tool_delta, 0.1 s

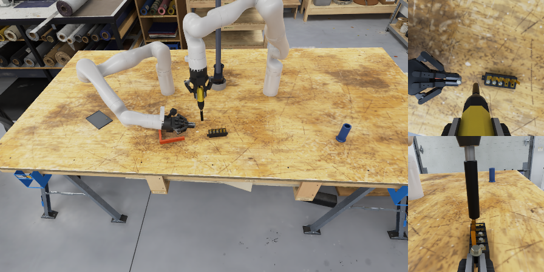R -118 877 911, 96 26 8, 7 6 -100, 4. L -55 683 914, 0 100 0, 98 0 22, 31. Camera 965, -4 73 69, 100 5 0

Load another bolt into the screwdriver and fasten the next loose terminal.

R499503532499502494497 L500500499500500500490
